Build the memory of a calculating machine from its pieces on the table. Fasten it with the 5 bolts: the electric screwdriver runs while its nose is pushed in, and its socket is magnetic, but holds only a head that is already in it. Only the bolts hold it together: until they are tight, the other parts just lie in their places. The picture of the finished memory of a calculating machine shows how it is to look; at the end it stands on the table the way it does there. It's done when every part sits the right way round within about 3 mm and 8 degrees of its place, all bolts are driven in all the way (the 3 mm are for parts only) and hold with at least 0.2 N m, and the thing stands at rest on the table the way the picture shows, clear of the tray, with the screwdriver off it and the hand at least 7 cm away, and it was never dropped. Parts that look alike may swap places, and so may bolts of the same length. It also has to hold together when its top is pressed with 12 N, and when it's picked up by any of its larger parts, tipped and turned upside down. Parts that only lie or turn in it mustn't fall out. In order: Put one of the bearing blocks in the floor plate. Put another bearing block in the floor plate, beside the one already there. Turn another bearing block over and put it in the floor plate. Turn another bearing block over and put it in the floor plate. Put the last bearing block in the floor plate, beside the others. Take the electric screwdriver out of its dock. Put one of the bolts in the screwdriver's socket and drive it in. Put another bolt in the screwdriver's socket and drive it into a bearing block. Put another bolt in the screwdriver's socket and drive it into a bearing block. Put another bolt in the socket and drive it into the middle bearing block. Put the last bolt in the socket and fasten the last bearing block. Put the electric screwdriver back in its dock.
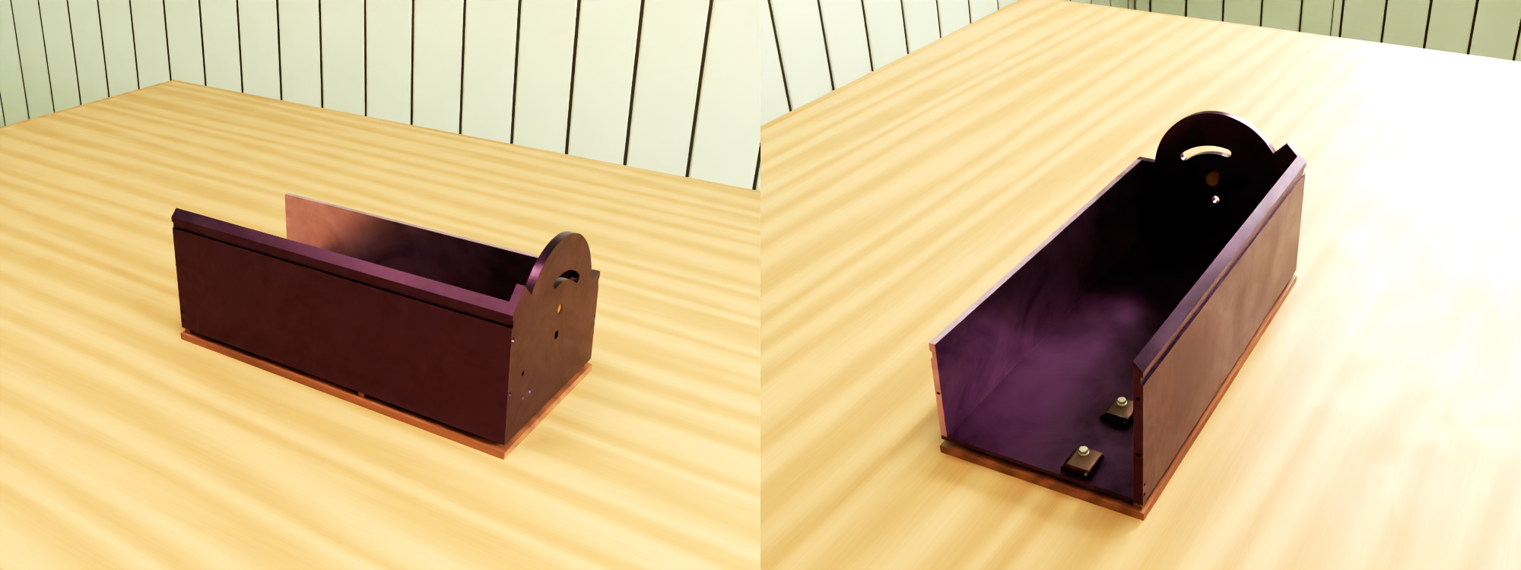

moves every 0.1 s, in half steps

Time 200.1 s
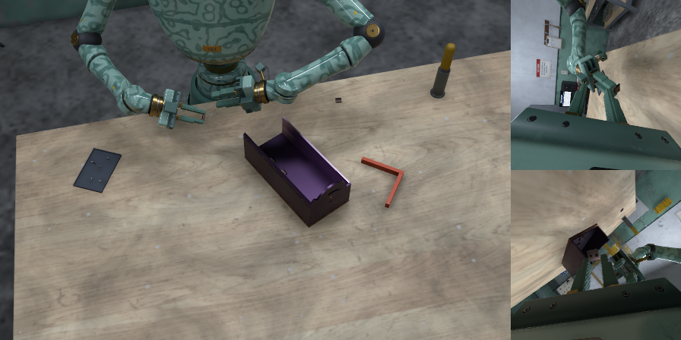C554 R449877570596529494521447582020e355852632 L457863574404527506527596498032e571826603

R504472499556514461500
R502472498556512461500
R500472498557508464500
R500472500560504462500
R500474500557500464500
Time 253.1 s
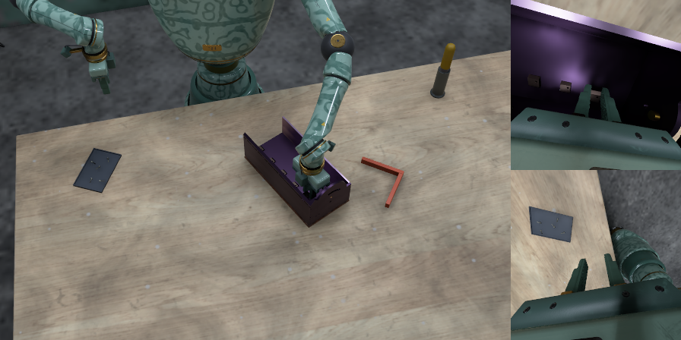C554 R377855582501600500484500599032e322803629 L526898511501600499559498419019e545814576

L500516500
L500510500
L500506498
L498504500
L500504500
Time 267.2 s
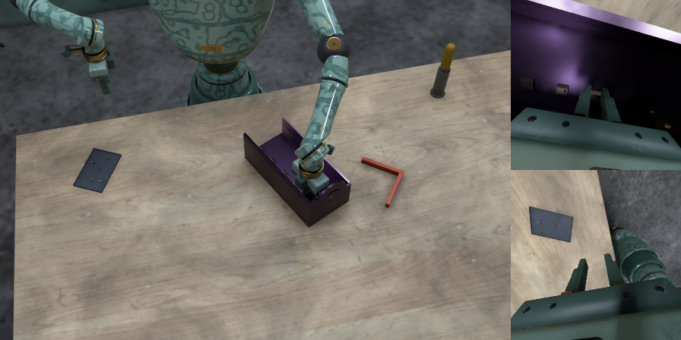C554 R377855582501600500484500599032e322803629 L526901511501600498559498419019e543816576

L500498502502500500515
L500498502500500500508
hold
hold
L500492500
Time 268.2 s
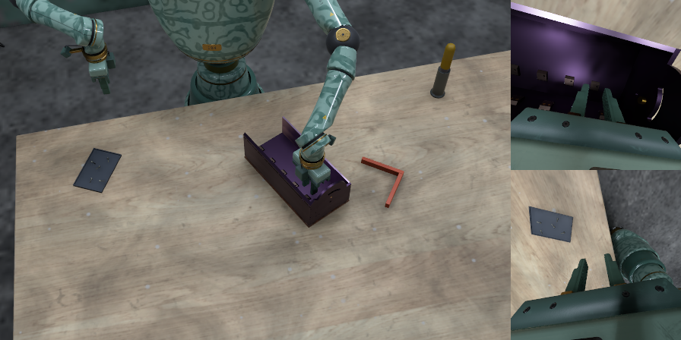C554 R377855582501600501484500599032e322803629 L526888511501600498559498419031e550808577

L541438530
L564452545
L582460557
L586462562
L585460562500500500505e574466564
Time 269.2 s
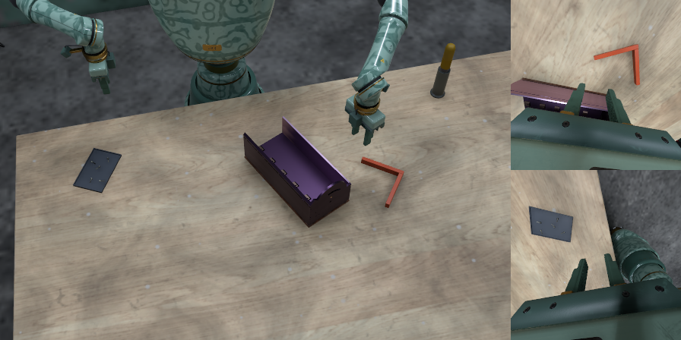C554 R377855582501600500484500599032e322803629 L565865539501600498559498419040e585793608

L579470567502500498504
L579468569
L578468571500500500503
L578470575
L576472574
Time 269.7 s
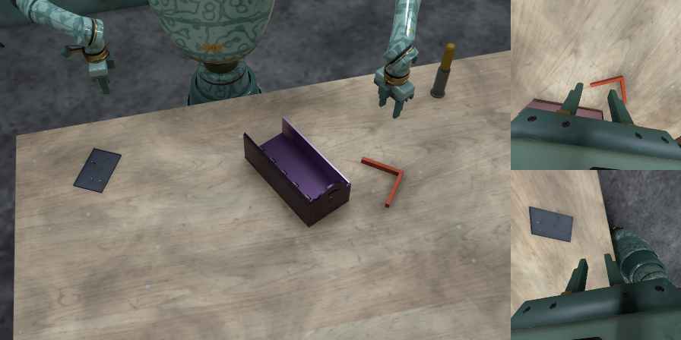C554 R377855582501600500484500599032e322803629 L586857558501600498559498419047e593788630

L576472574
L576472574502500500504
L574472574e501496570
L573472576502500498503
L573474578
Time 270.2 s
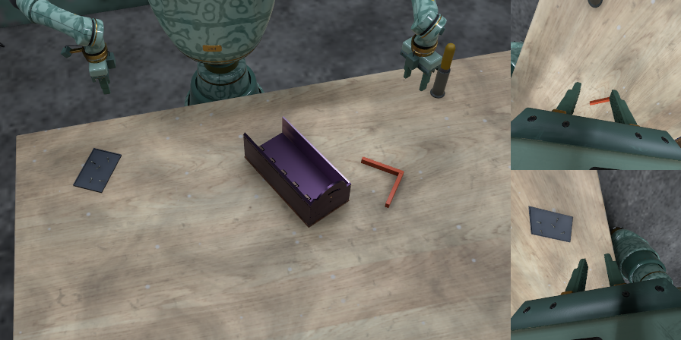C554 R377855582501600500484500599032e322804629 L604851575501600498559498419054e594786650

L570474579e492498562
L570474581
L570472581500498500504
L570472579
L567472574
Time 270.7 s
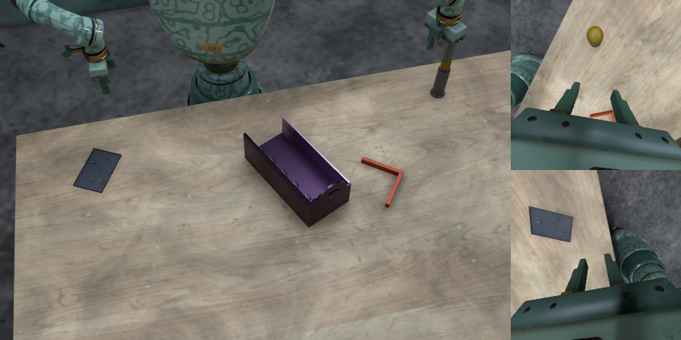C554 R377855582501600500484500599032e322804629 L625843599501600498559498419058e591785664

L564476570e492504525
L554488561500500500503
L541508548
L526522532
L513528517502500498500
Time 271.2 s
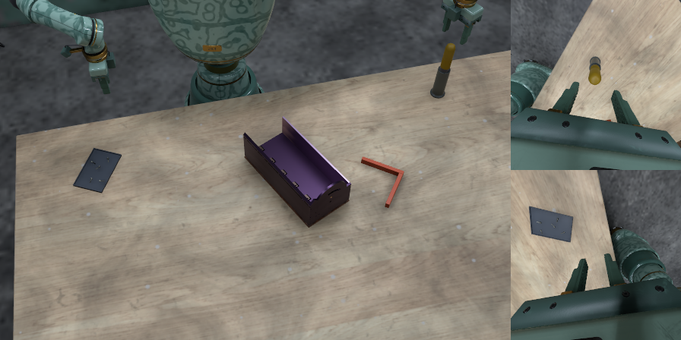C554 R377855582501600500484500599032e322804629 L637842613501600498559498419061e590787669

L505522505
L502512500
hold
hold
hold
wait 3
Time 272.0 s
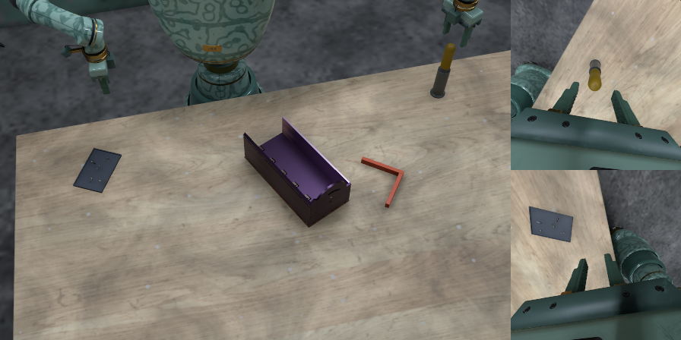C554 R377855582501600500484500599032e322804629 L638845614501600499559499419061e590787669

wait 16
L498502502
L498512502
L496524501500500500503
L496540499e500516502
L496552499500500500489
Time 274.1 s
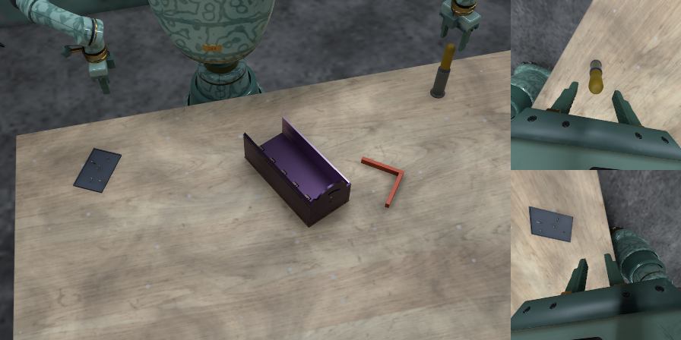C554 R377855582501600501484500599032e322803629 L637850614501600500559499419064e590789669

L498558498
L500560500500500500487
L500556498
L502550500e499520494
L500538502
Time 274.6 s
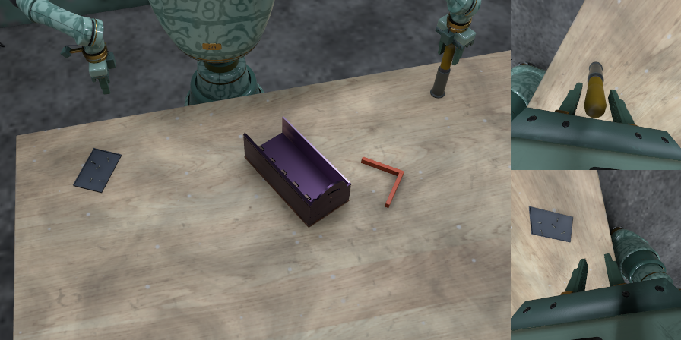C554 R377855582501600500485500599032e322803629 L637866614501600500559499419049e590793667

L500524500
L500510500
L500502502498500498503
hold
L500500500500500500500
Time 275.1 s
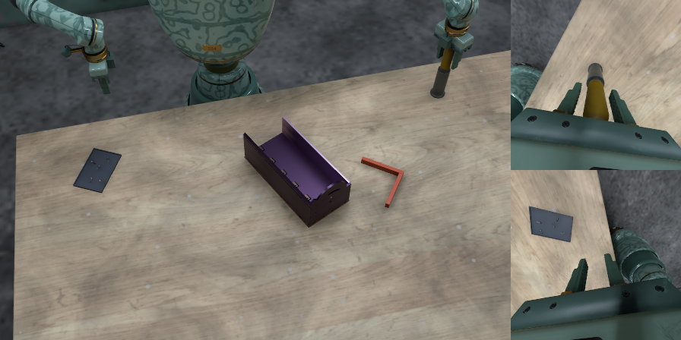C554 R377855582501600500484500599032e322804629 L637869614502600499559498419052e590794667

L500500500500500500460
L500500500500500500460
L500498502500500500460
hold
L500500500
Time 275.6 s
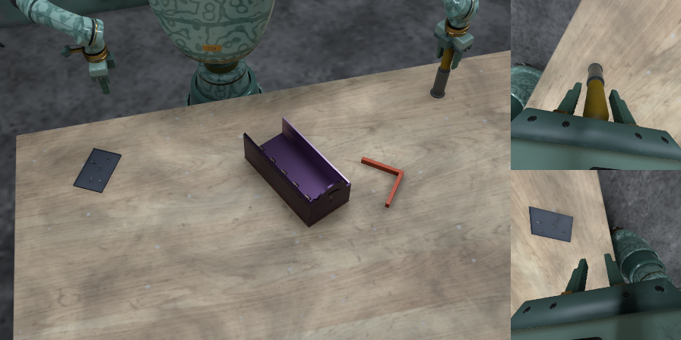C554 R377855582501600500484500599032e322804629 L637869614502600499559498419052e590794667

L500500500500500500460
hold
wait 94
R499502494500502500500 L500494500
R496508481500504500500 L500480500
R492514461500508500497 L500456500
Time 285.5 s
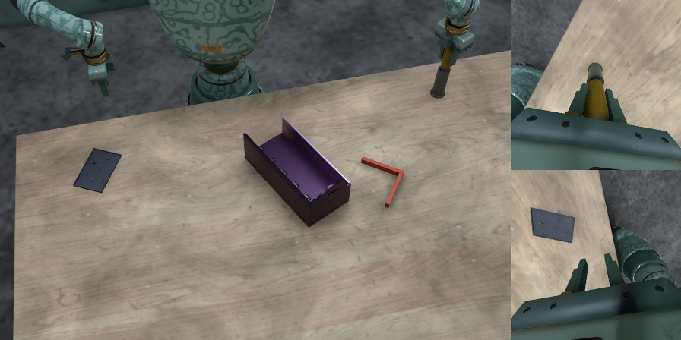C554 R376856579501600501487499599032e322804628 L637866614502600499559498419031e590794667

R486522442500512500500 L500430502
R482528424498516500495 L498412502
R482532408498518500500 L498402498e498478508
R481534400498520500500 L498398498
R481538400500520502500 L498400498
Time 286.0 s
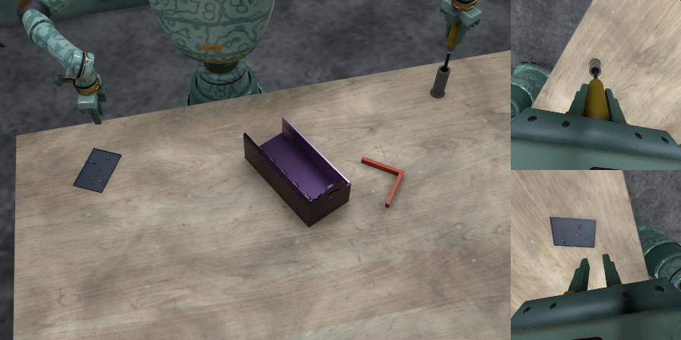C554 R372864557501600501502499600025e329810617 L637842614502600499559498419031e590788670

R480542407500522502494 L489414493
R479542420498522502500 L474438480
R476546443496526501495 L455462463e502488492
R474558478498532500500 L436480447
R473570510498538500495 L424490438
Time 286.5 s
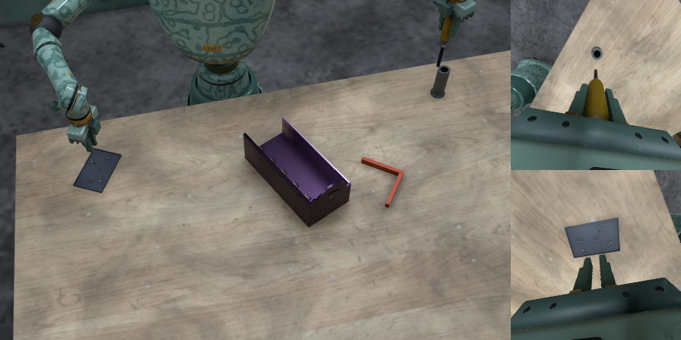C554 R366878543501600501527499596009e337818608 L626831604502600499559498419031e590782669

R473578531498538502500 L417496432
R478576536498532502500 L415498430
R488566524498520500500 L415498430e511502459
R495548511 L415500432
R499526504500502500500 L412500435
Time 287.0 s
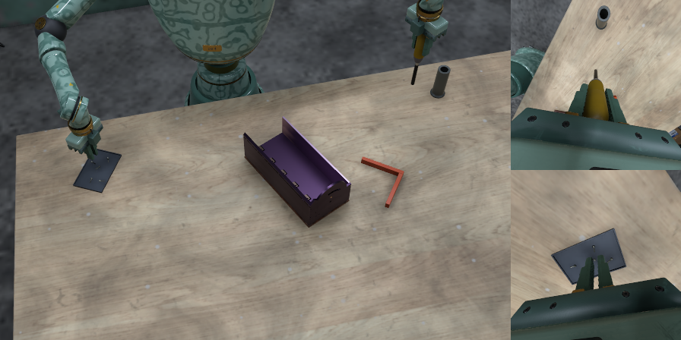C554 R362895549501600500546500589009e337826615 L604831586502600499559498420031e592781660

R498510502 L411500441
L407496447
L406496452
L406496461
L407498469
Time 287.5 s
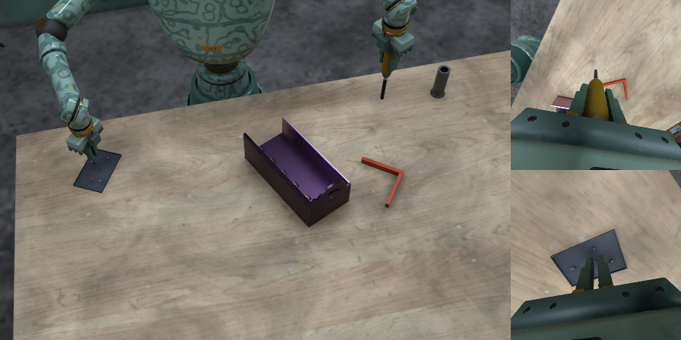C554 R362896549501600500546500589009e337827615 L582830574502600499559498420031e594782646

L409496476
L412496482
L412496489
L413496495
L412494501
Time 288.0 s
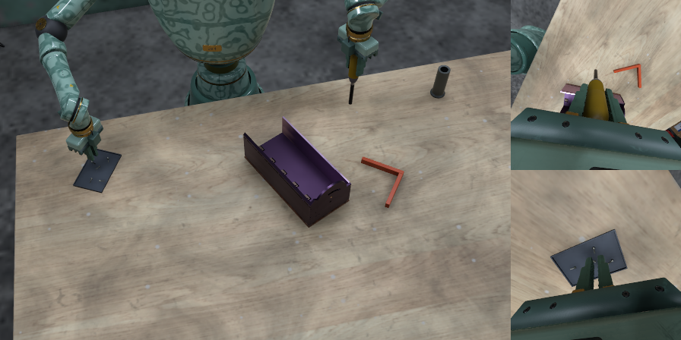C554 R362896549501600500546500589009e337827615 L558830569502600498559498420031e593786633

L409496504e489512446
L408496508
L410498511e483510439
L414500509
L427496506
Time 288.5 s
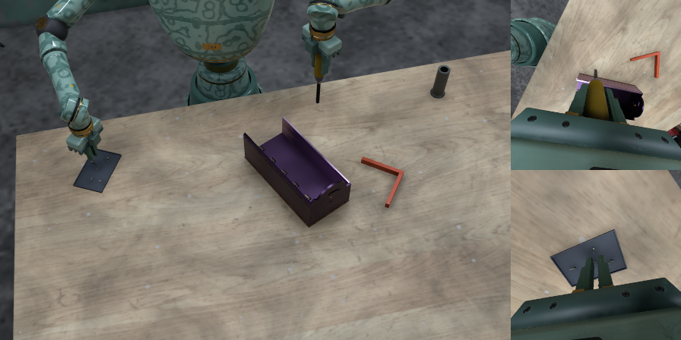C554 R362896549501600500546500589009e338826616 L532830571502600498559498420031e589789616

L449496507
L470496506
hold
hold
hold
hold
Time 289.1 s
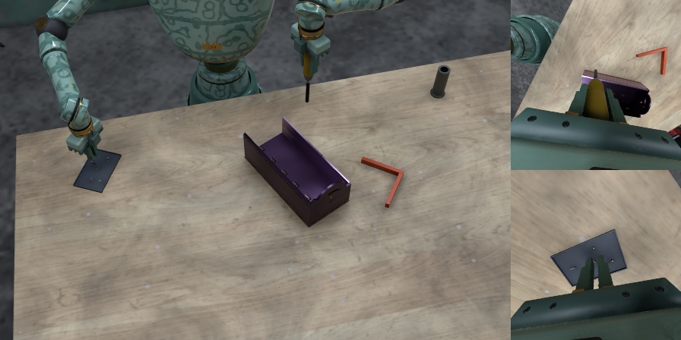C554 R362896549501600500546500589009e338826616 L526830572501600499559498420031e586790610

hold
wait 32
R500504500500502500500
R500514500500506500500
R500524498500510500500e507504495
R498532498500510500500
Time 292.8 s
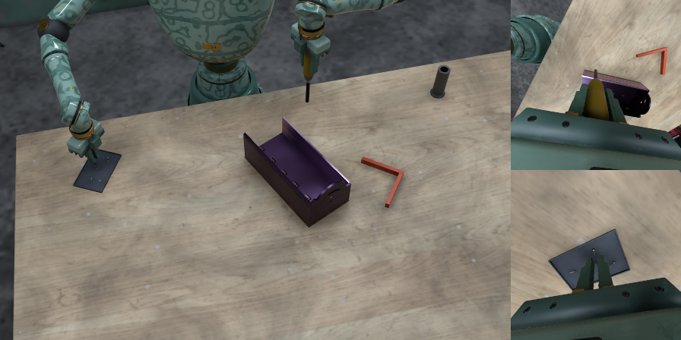C554 R362899548501600500550500587009e339827615 L526830572501600499559498420031e586790610

R499532496500508500500
R498524498
R500512500
R500506502
R500506502
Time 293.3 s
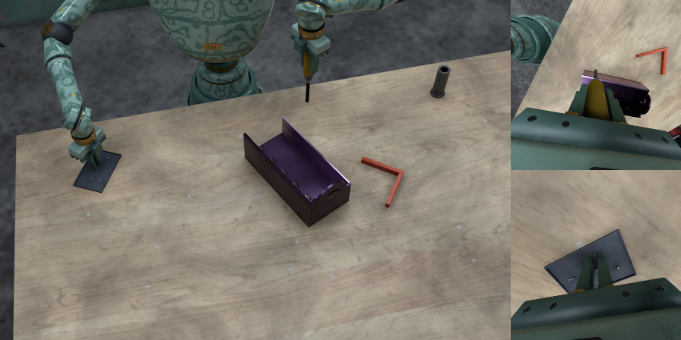C554 R362904548501600500552499585009e341829614 L526830572501600499559498420031e586790610

R500506502
hold
R502504502
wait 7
R502502502
R502500502
hold
hold
R500498500500500500491
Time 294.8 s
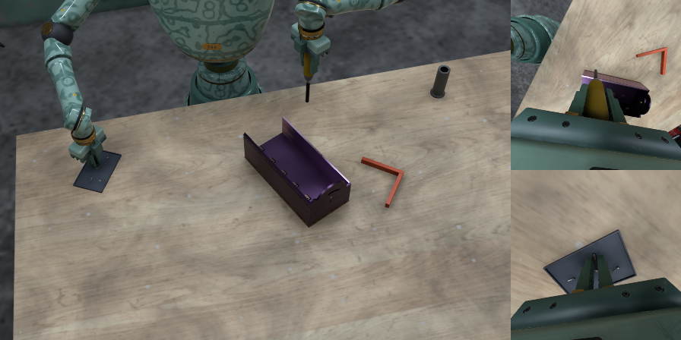C554 R362904548501600500552500585009e341829614 L526830572501600499559498420031e586790610

hold
hold
hold
hold
hold
hold
R500500502
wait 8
R500492500 L492496500
R500478502 L475494501
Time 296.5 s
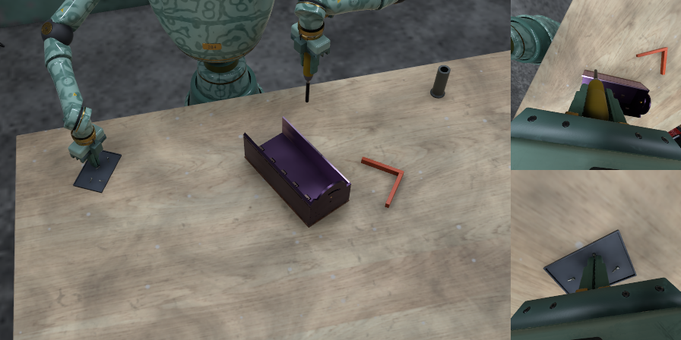C554 R362904548501600500552500585002e341829614 L526829572501600499559498420031e586790610

R503462505498496498500 L455490500
R513450507499484494500 L434486500
R523450507499468487500 L418484500
R532462511498452481500 L404484499500500502500
R538476513497442477500 L394484499
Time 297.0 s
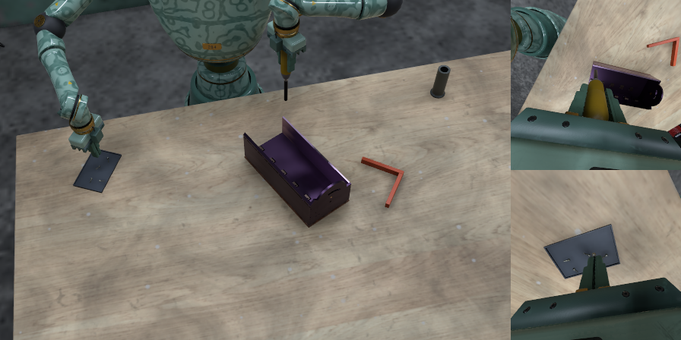C554 R366893550509600499532498595002e336824616 L507827572501600498559498420031e575788593

R544484514493438476500 L389482500
R546486514489438475500 L389482500e404484423
R546484516487438475500 L391482502
R546482516483438474500 L390480504
R544484514479438475500 L390476504e395476454
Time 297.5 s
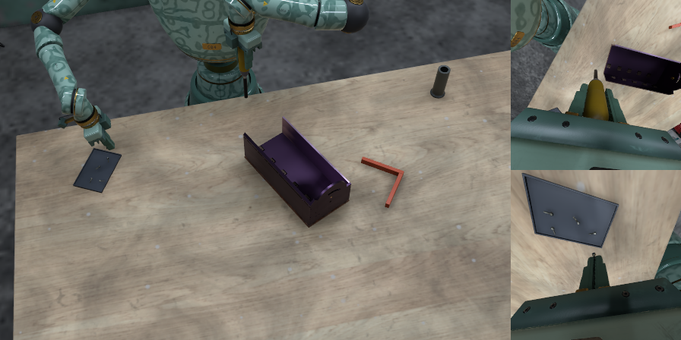C554 R378889553531595501476507597002e334823619 L478822572501600499559498420031e549782573

R544486516477438474500 L391476502
R546486516475440474500 L392480498
R545484518473442474500 L392482498e394486480
R544482516471444475500 L391482500
R543482518467446474500 L397486502
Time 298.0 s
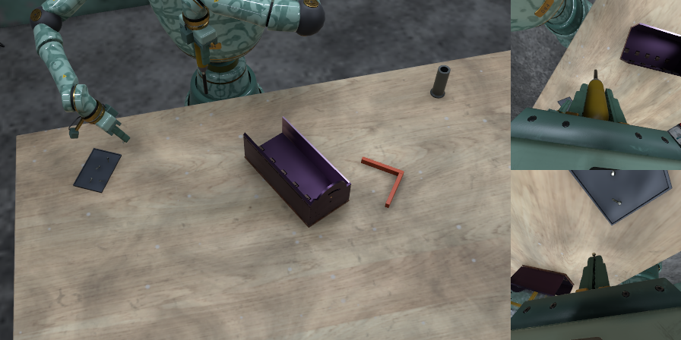C554 R390885557551586502434538565002e333823622 L449818572501600499559498420031e520777566

R544482516465446474500 L410492500
R544482516462448475500 L430504501e434512502
R544482514459450474500 L457522501
R546484516457450474500 L478532499
R546482516457452474500 L492522498
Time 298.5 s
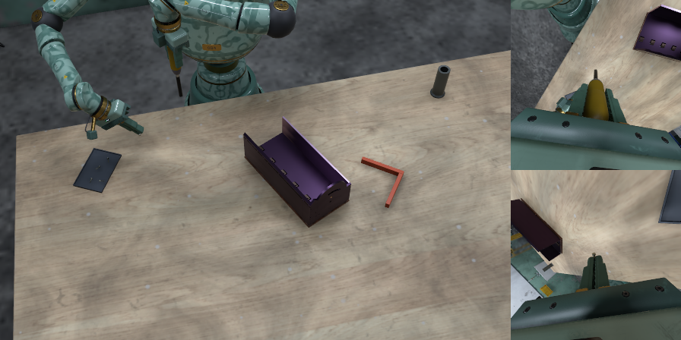C554 R402880561569573502428568511002e333826625 L433821572501600499559498420031e504779567

R547482519455456473500 L498510500
R545480518451458473500
R543478518448460474500
R542478515448462474500
R542480515446466474500
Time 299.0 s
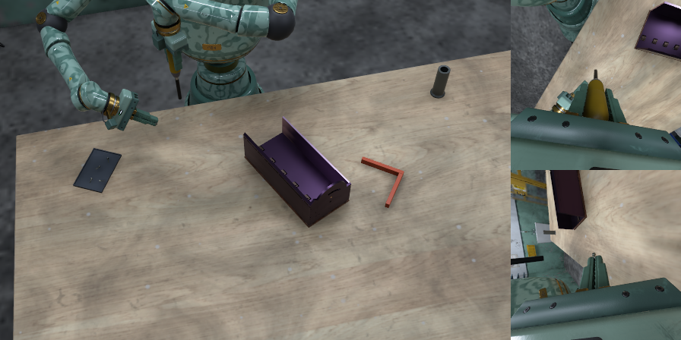C554 R414875565583555502452574453002e335830628 L433823572500600499559499420031e504781567

R544480516444468473500
R544480516444470473500
R542480515442472475500
R541482517440476474500
R541482517438478474500 L502498502
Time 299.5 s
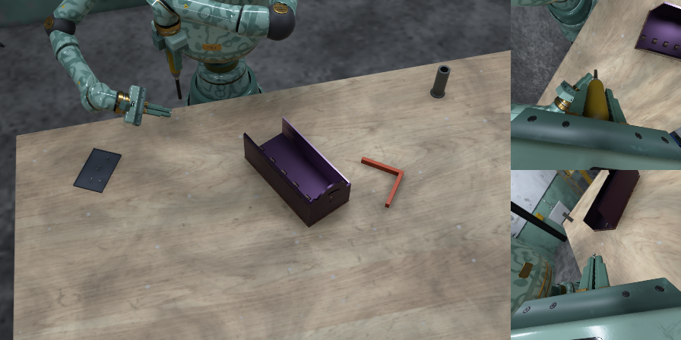C554 R426870569593536502485545412002e339837631 L433823572500600499559499420031e504781567

R537482517444482475500
R530484513455486480500
R524488512463490483500
R522488511466492486500
R517490508474494488500
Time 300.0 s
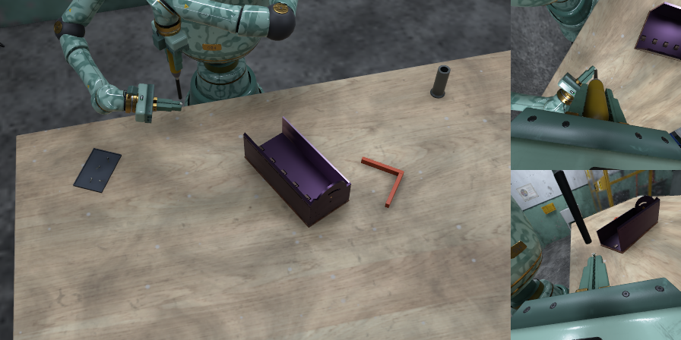C554 R433866572598520502500509400002e344843634 L433823572500600499559499420031e504781567

R509496504485498493500
R503500503
hold
hold
hold
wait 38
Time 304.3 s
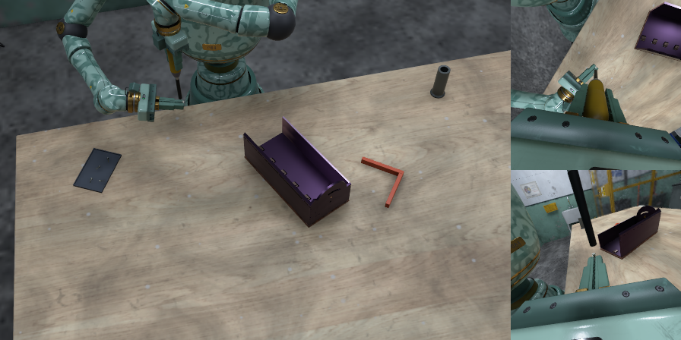C554 R435865573599516502502500400002e345844635 L433823572500600499559499420031e504781567

L503504503
L509512506
L508516508
L505516505
R500498500 L502510502
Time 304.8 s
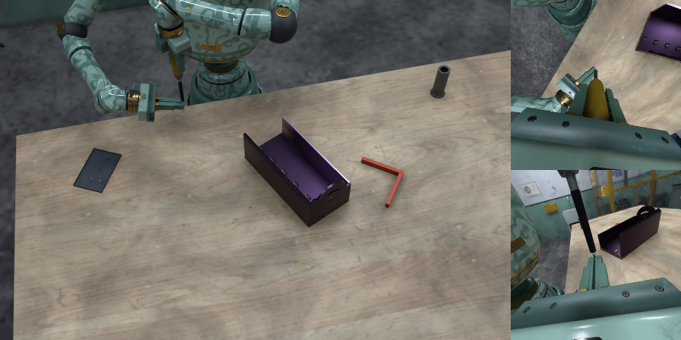C554 R435865573599516502502500400002e345844635 L434827573500600499559499420031e506783566

L500504500
L500502500
L502502502
hold
R500498502
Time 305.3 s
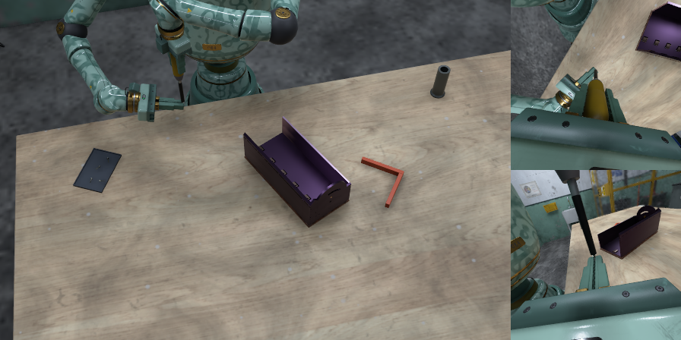C554 R435865573599517502502500400002e345844635 L434827573500600498559499420031e506784566

L500500500
hold
hold
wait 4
L500498498
hold
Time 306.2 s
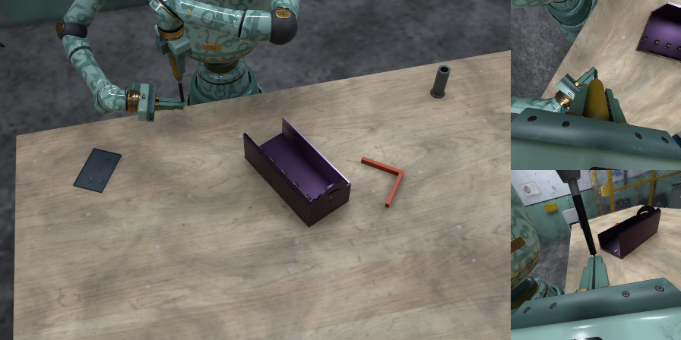C554 R434865573599517502502500400002e345844635 L434827573500600499559499420031e506784566

L502500498
L503500503
L503500505
L499498506
L497498503500500498500
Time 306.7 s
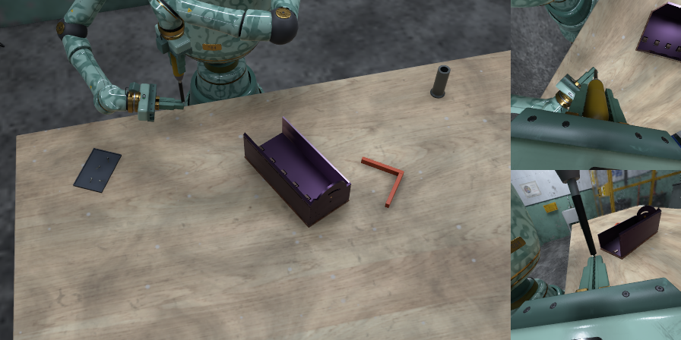C554 R435865573599517502502500400002e345844635 L434827573500600498559498420031e506784566

L496500501
L498500500
L500500500500504500500
L502498500500514500500
L502498502500524500500e500518500
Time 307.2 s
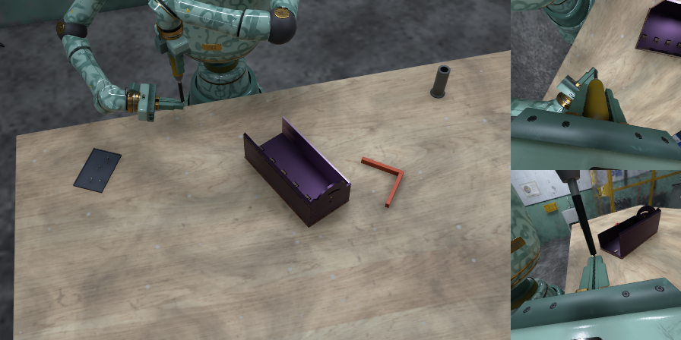C554 R434865573599517502502500400002e345844635 L434827573501600499554498416031e505784566

L502498502500530500500
L502500502500532500500
L502500500500532500500
L500500500502530500500
L500500500502530500500
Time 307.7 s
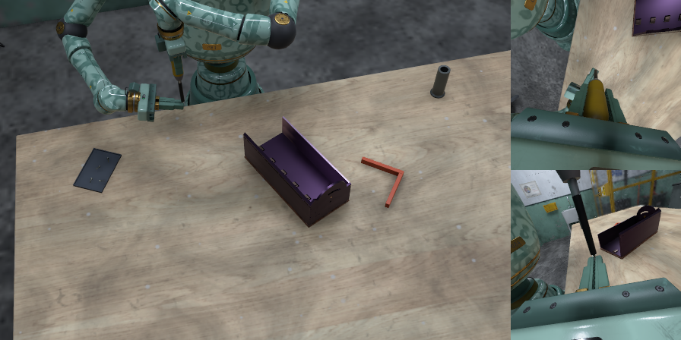C554 R434865573599517502502500400002e345844635 L434827573500600499528499404031e505788566

L500498502500530500500
L502498502500530500500
L502498502500530500500e495518503
L500498502500530500500
L500498502500530498500
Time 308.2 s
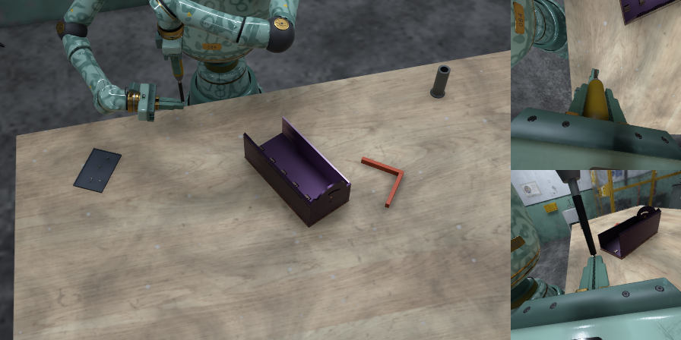C554 R434865573599516502502499400002e345844635 L434827573500600498500498400031e504792567

L500500500500530500500
L500500500502532500500
L502498500502532500500e500498498
L500498502500530500500
L500496502500530500500
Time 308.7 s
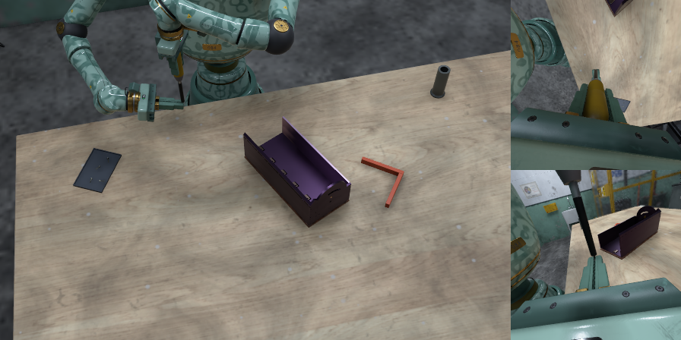C554 R434865573599516502502500400001e345844635 L433828573500600498471498404031e504794567

L500496502500530500500e500496502
L502496502502530500500
L502496502502530500500
L502498502500530500500
L500498502500528500500e500494498
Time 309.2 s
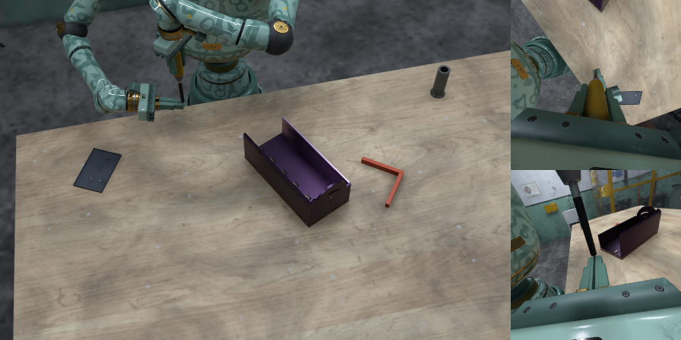C554 R435865573599516502502500400001e345844635 L433828573499600498448498415031e503795567

L500500500
L500500500502506498500e502488498
hold
hold
hold
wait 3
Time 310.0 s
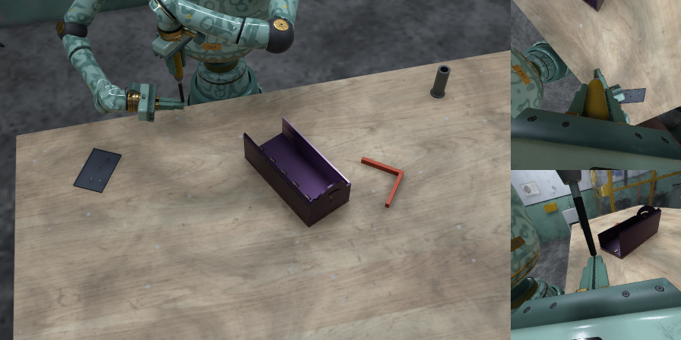C554 R434865573599517502502500400001e345844635 L433828573499600499442498419031e504793567

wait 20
R500498500500500500515
R500498500500500500507
hold
hold
R500500502
